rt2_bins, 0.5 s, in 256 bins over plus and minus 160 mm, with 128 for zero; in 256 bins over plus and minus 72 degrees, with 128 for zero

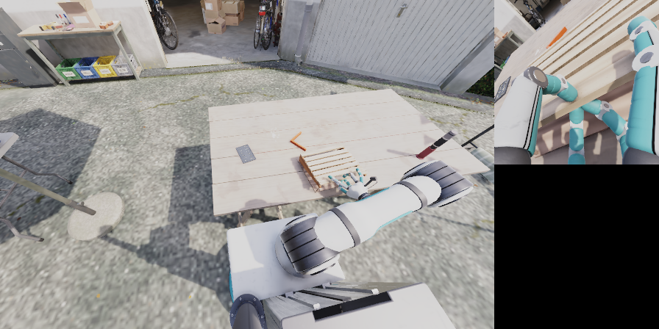R 394 -465 837, 96 8 -27, -27 -2 -96, 8, tips 0 -12 133, 89 -29 145, 8 9 133, -7 9 133, -89 -29 145. Base. Head -11 55. Camera 12 170 1659, 57 -11 -82, -18 -98 0

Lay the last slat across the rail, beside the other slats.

0 128 128 128 128 128 128 227 128 121 129 131 127 127 131 133 129 125 132 129 126 127 127 128 128 128 128 128
